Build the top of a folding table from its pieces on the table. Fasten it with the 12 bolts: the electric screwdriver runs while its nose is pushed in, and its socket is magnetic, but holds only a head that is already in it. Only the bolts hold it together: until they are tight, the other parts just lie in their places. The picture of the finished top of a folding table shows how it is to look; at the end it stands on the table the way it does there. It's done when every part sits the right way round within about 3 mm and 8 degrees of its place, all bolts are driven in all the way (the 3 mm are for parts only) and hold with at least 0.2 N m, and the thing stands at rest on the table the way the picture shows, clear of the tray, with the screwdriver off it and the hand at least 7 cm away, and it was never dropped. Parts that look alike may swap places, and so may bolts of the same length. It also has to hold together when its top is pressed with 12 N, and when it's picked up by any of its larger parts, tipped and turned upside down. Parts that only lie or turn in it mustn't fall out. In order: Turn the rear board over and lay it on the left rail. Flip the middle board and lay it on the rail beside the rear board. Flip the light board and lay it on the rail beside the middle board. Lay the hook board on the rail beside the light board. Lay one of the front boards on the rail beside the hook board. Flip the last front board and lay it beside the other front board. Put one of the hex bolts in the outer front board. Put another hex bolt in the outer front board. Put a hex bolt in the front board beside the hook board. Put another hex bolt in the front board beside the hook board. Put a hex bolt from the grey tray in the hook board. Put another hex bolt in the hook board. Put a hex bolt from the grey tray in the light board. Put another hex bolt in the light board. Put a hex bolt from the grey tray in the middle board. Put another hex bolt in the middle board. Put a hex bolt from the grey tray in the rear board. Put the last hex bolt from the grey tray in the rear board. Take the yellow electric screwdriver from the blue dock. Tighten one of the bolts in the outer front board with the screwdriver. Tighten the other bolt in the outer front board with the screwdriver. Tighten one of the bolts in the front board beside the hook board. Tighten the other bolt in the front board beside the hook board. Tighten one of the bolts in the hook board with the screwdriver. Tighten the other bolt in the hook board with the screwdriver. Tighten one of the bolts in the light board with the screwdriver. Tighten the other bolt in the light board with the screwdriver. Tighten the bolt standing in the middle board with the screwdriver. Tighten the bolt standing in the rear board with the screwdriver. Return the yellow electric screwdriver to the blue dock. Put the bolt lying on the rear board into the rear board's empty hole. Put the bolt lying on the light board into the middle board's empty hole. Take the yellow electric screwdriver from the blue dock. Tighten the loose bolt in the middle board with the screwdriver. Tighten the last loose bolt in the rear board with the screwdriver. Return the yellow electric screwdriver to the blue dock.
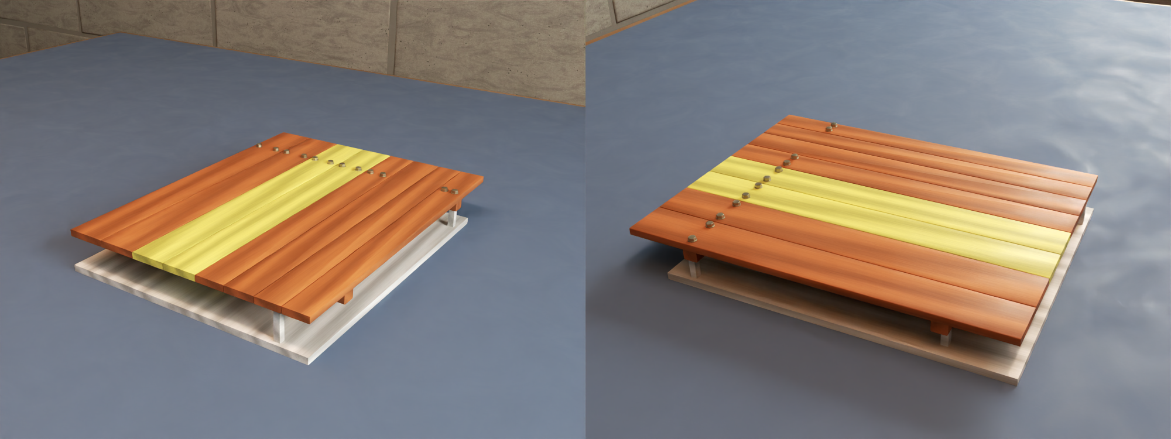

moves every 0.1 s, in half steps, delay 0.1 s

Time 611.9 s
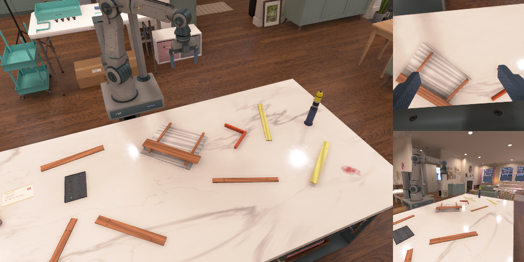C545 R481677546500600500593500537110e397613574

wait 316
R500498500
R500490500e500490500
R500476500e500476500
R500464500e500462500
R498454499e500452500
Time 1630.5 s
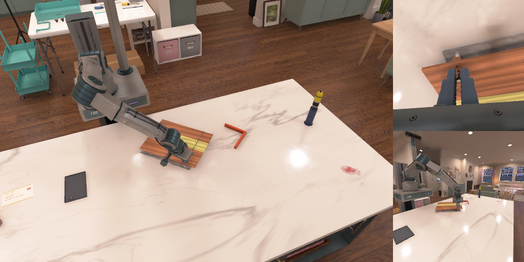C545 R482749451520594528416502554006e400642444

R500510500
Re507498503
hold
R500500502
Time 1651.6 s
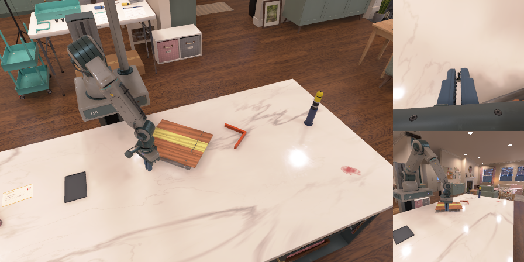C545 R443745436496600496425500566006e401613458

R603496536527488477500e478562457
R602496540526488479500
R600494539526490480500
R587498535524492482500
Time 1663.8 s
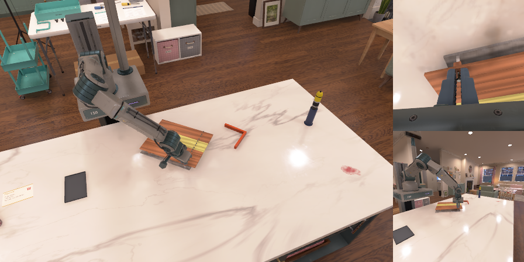C545 R481750448519594529416500555006e402640445

R500510500
R500508500
hold
hold
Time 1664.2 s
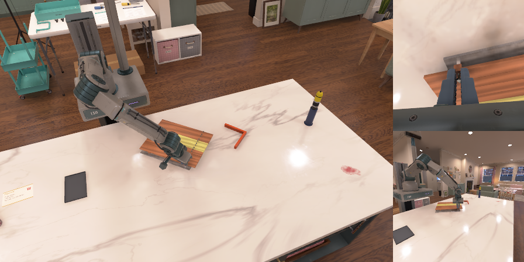C545 R481751448519594529416500555006e402641445

hold
hold
hold
hold
hold
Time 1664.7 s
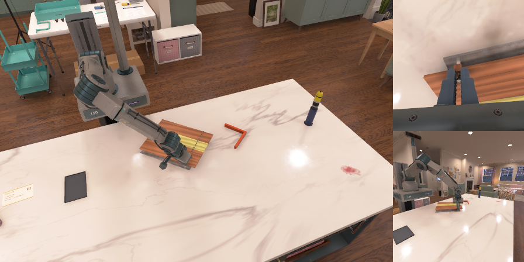C545 R481751448519594529416500555006e402641445

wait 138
R500500500500500500515
R500500500500500500506
hold
R500494500
R500484502
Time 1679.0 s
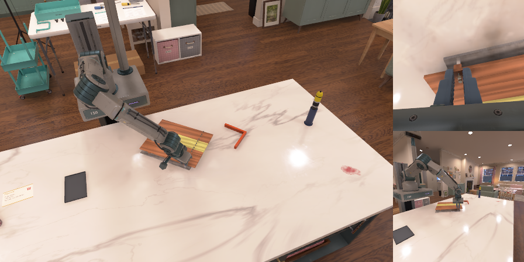C545 R481751448519594529416500555012e402641445

R500470502
R500460500
R500460498
R500470500
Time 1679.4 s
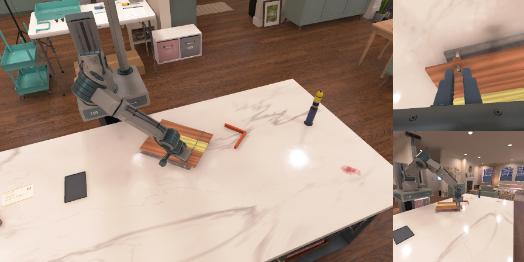C545 R481746448519594529416501555012e401637446

R500484502
hold
hold
hold
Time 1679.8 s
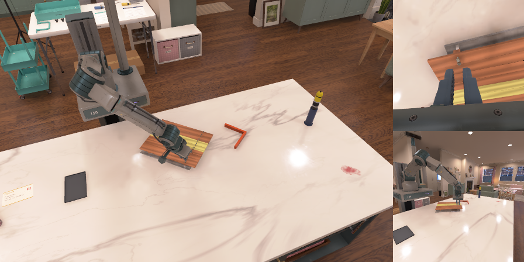C545 R481741448519594529416500555012e400635446

hold
hold
B500500501
R502500502 B499500505
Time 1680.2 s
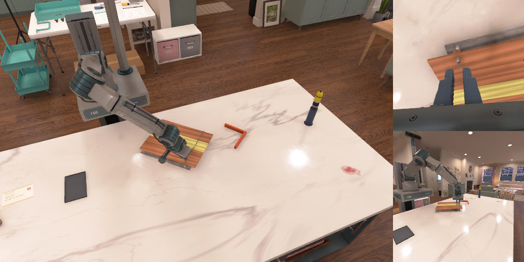C545 R481741448519594529416500555012e400635446

R508500510500498500500 B498500512
R517500519500494500500 B497500520
R521500527500492500500 B495500528
R522500529500494500500 B494500535
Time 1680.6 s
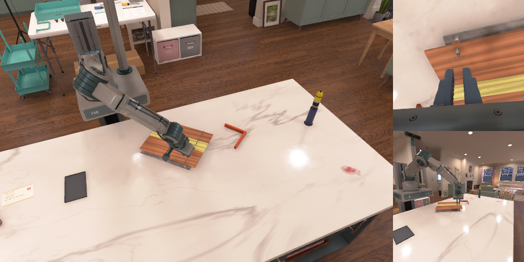C545 R485742454518594530414500551012e404635448

R519498531500494500500 B493500541
R519498530500494500500 B492500548
R517500528500494500500 B491500553
R514500528500494500500 B490499559
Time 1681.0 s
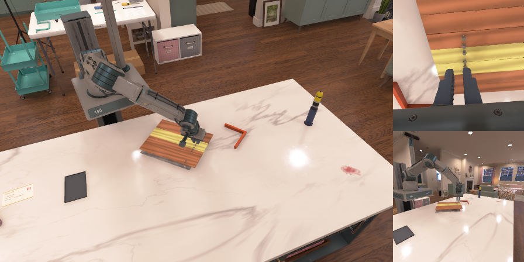C545 R497742477513594533407500536012e418635458

R511500526500494500500 B490499564
R510498526500494500500 B489499569
R508498524 B488499573
R506500522500496500500 B487499577
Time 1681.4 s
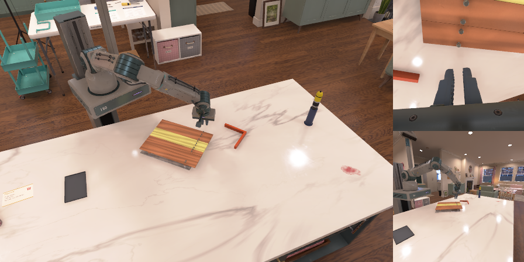C545 R507742512505594535401500515012e434636475

R505500522500496500500 B486499581
R503500520500496500500 B486499584
R501498518498496499500 B486499586
R498498514 B485499588
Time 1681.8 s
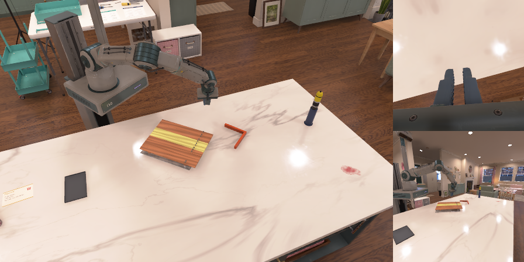C545 R509742554496594535401500489012e448636500

R498500510500498500500 B485499589
R498500507 B485499590
B485499589
B485498588
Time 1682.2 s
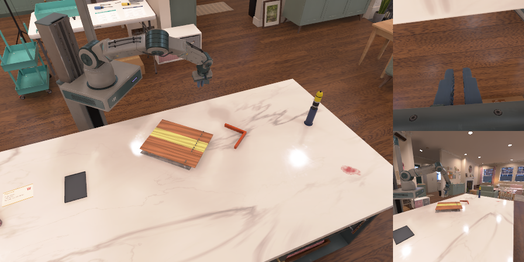C545 R498742598487594532407500463012e454636529

B486498587
R502500495 B486498585
R504500490500502500500 B486499581
R506500485 B487499577
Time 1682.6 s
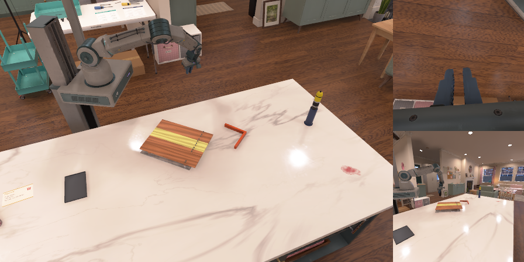C545 R478742635479594528420500440012e452636557

R508498485500504500500 B488499573
R511500485 B488499570
R512500484500504500500 B489499565
R512498483500504500500 B490499560
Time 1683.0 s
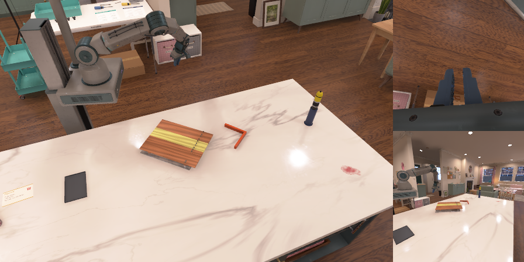C545 R456742659474594523433500426012e446636578

R517500481500504500500 B491499554
R520500480500504500500 B492499548
R521500478500506500500 B493499542
R523500479500506500500 B494499535
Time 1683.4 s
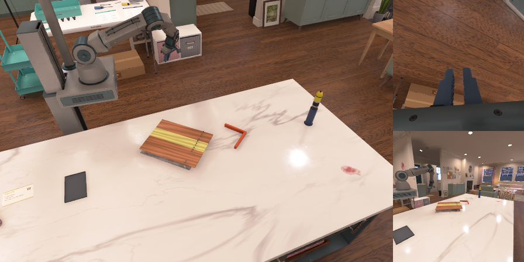C545 R438742672471594520443500418012e439635591

R524500478500506500500 B495499528
R525500477502506500500 B497499521
R527500477502506500500 B498499514
R528500478500506500500 B499499507
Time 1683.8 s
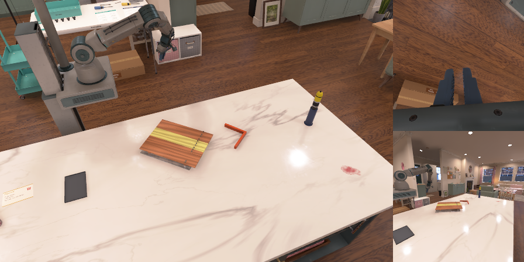C545 R431741676471594519447500415012e435635595

R526500478500508500500 B502499503
R521500481500506500500 B510499501
R516500486500504500500 B519499500
B529499502
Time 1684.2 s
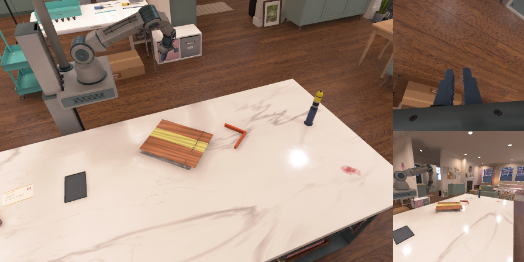C545 R436741672472594520444501417012e437635592

R500502500 B537500505
R493500505500498500500 B545500507
R495502507 B552500506
B559500505
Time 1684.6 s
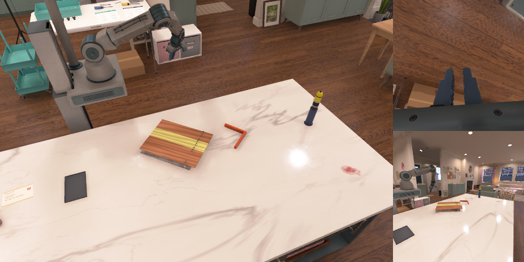C545 R451741677472594520443501418012e451634596

B564501505
B568501505
B570501504
R502500498 B572501503
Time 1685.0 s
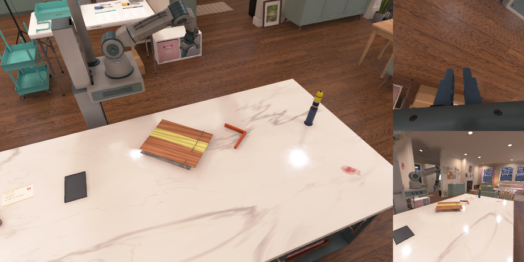C545 R475742687472594520444501417012e475634606

R505500497 B573501503
B573501502
R502500498500502500500 B571501501
B568501500
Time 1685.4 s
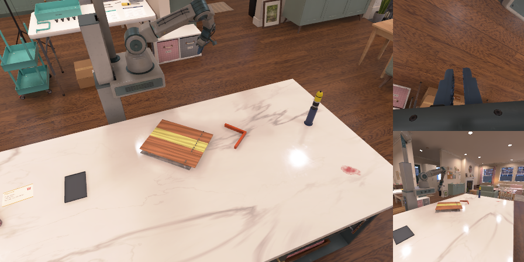C545 R503742698472594520444501417012e503635618

R503498496 B563501500
B558501499
R501498496 B552501498
R500500498 B545501498
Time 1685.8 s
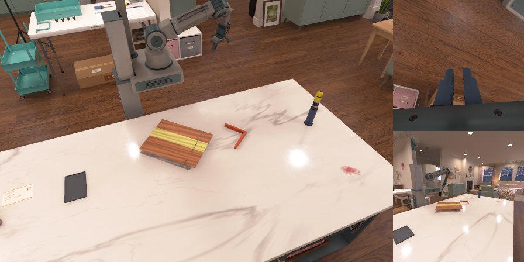C545 R528742708472594520444501417012e528634627

R500500498 B537500498
B528500498
R498498498 B519500499
R498498500 B510500500
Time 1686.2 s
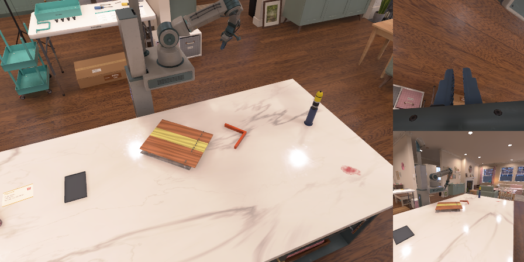C545 R544742713472594520443500418012e543634633

B504500497
R505498495500502500500 B504500489
R517500482500506500500 B508500477
R533502469500508500500 B513500463
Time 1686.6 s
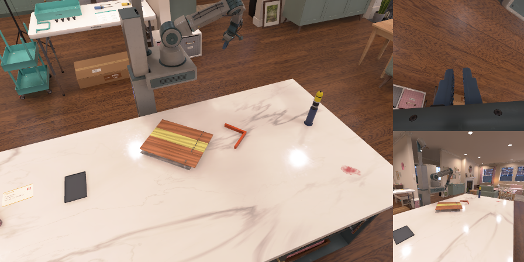C545 R547741713472594520442501418012e546634633

R540502461500510502500 B517500452
R539498458500512502500 B520499443
R533500460500510500500 B523499435
R527500463500508500500 B526499428
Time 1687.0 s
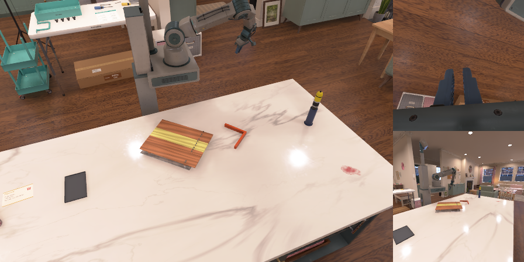C545 R573741694476594525427500431012e556634616

R521500468500506500500 B528498423
R516500471500506500500 B529498417
R511500474500506500500 B529498415
R505498483 B529498417
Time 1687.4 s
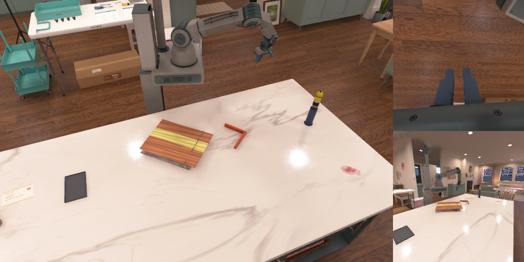C545 R604742660484594531412500453012e567634590

B529498418
R501500502 B528498422
R499500509 B526498427
R497500519500496500500 B524498434
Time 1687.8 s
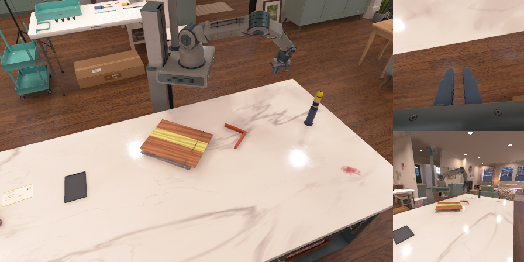C545 R625742622491594534403500476012e571634564

R496498527500494500500 B521499443
R496500537500492500500 B517499454
R496500547499492498500 B513499464
R499498552499490498500 B509499475
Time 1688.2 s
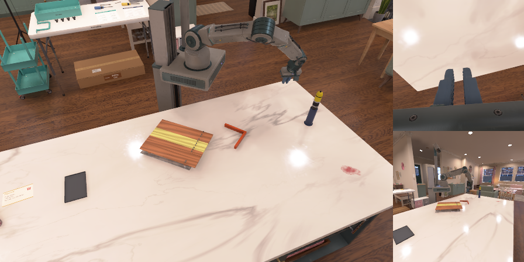C545 R634742599496594535401500489012e573634548

R501498553500490500500 B505499488
R500500554500490500500
R498500551500490500500
R498500537500492500500
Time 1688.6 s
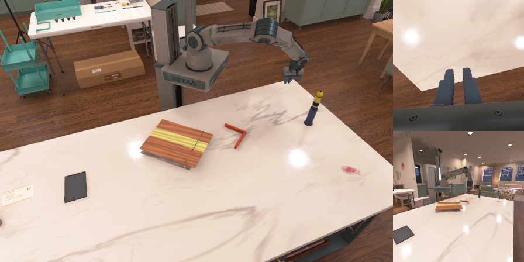C545 R637742602496594535401500487012e577634549

R499500518
hold
hold
hold
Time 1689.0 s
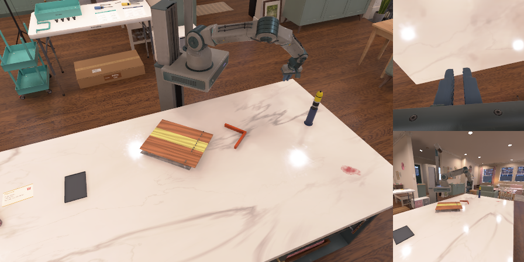C545 R636742607494594534401500483012e579634552

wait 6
E493500
E470500
E438500
E409500
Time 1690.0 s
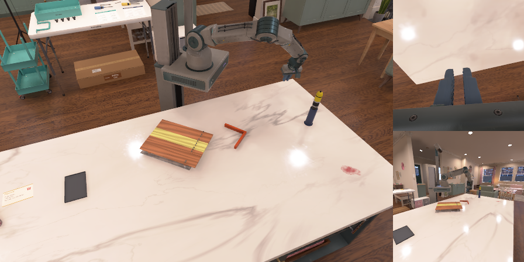C545 R636742607494594534401500483012e579634552

E396500
E405500
E434500
hold
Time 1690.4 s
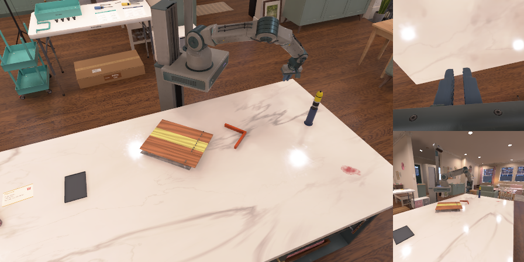C545 R636742607494594534401500483012e579634552

hold
hold
hold
hold
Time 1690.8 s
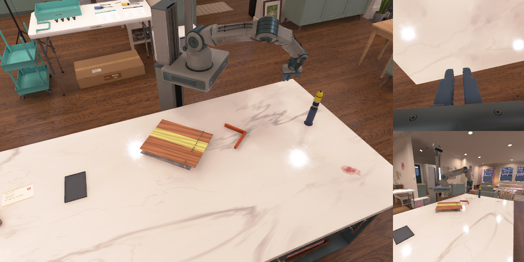C545 R636742607494594534401500483012e579634552

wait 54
R500498500
R500484500
R500466496500502500506
R504446484498508499500
R508434469496516500505
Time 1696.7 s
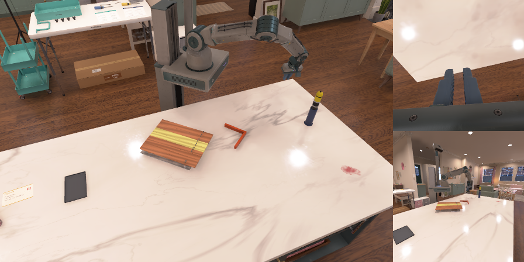C545 R636738607494594534401500484019e578632551

R513432451494524500500
R516438440491532501504
R518442434491534501500
R519444432489536500504
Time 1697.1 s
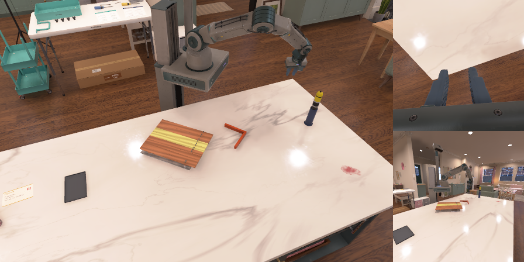C545 R639725598500595531400500500027e571621551

R516442429490536503500
R516442431490536503505
R517446431490536503500
R519450432490536503504
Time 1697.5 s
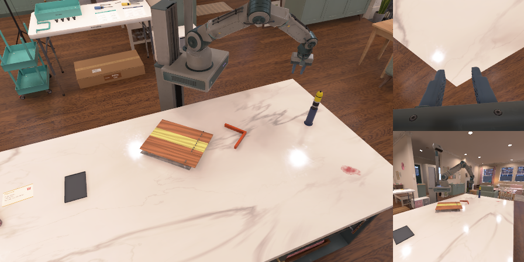C545 R642713584506597523403500526036e565612551

R520456430491534505500
R519462428491534505505
R518470425491536505500
R515474422491536505504
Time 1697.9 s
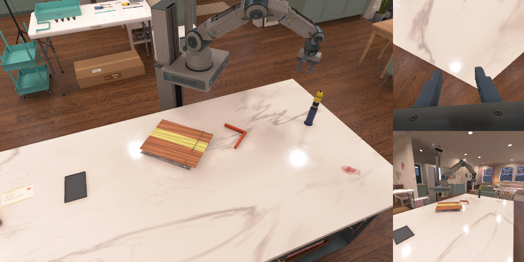C545 R646704569508599515413500550045e563607553

R516484418491536507500
R518492414492536508505
R520496415492536508500
R518496414492534508506
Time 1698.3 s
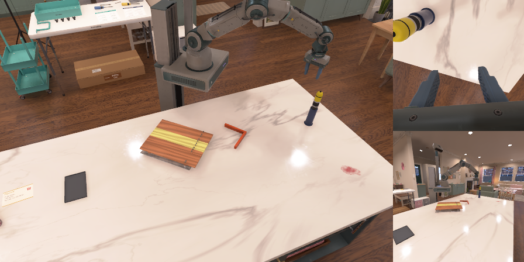C545 R650700552506600507429499571054e565609553

R518498414492534508500
R518504419495532507500
R515504437496526505500
R509502456497518503500
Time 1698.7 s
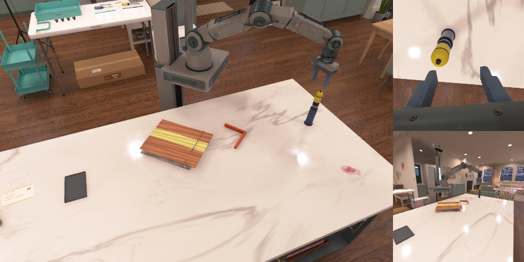C545 R654699535502600502449499586060e570618551

R505500478
R501500492499502502500
R500500500
hold
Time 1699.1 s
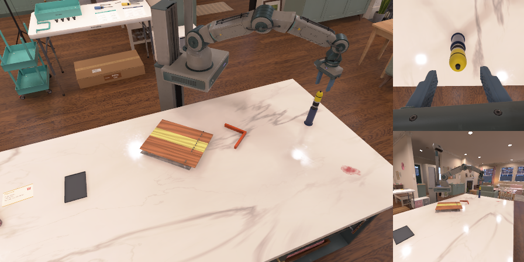C545 R655700529500600501456499590060e572622551

hold
hold
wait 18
R500510500
R501524498500500500493
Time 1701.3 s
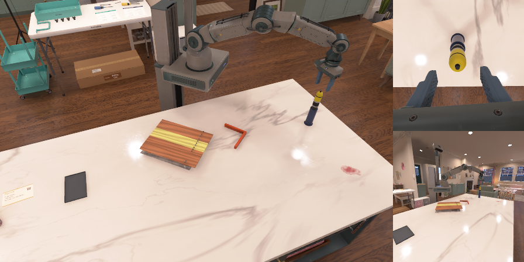C545 R655700529500600501456499590060e572622551

R499546497
R498562499500500500496
R499570502
R499570502
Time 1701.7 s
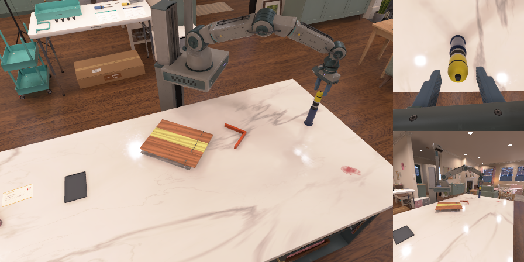C545 R655710529500600501456499590049e574626550

R500560500e507528488
R498550499500500500497
R500536500500500500507
R499530502
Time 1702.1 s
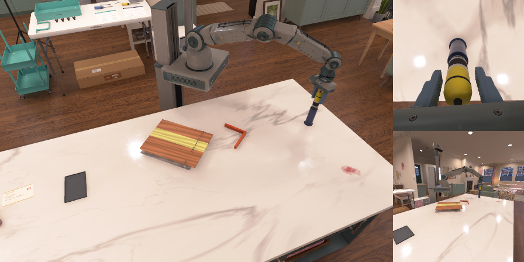C545 R655722529500600501456499590046e575631548

R502516501
R500508500
hold
hold
hold
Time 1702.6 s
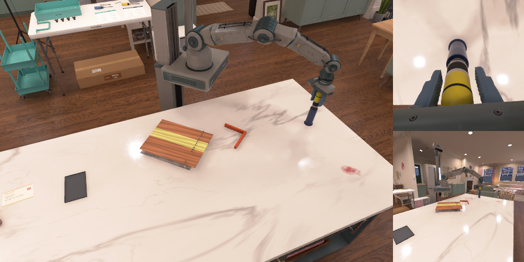C545 R655725529500600501456499590046e576634548

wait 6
R500500500500500500460
R500500500500500500460
R498500499500500500460
R497500501500500500490
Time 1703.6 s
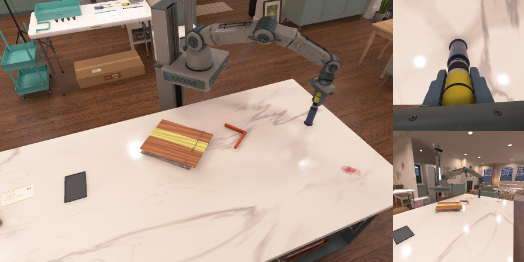C545 R655725528500600501456499590032e576634548

R497500501500500500490
R497500501500500500490
hold
hold
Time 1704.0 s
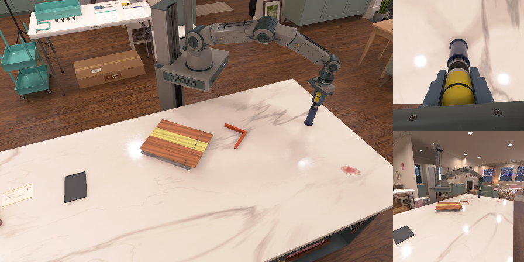C545 R655725528501600500456500590032e576633548

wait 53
R499496502
R499482502502502501500
R497462501502506501500
R497438501500508500500
R500422500500510500500
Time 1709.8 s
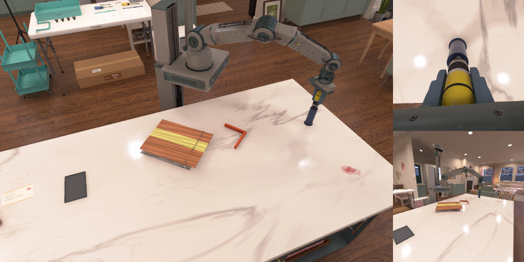C545 R655722529500600501458499591032e576632548

R500416500500510500500
R500416500500510500500
R500416500500510500500
R494420500500512500500
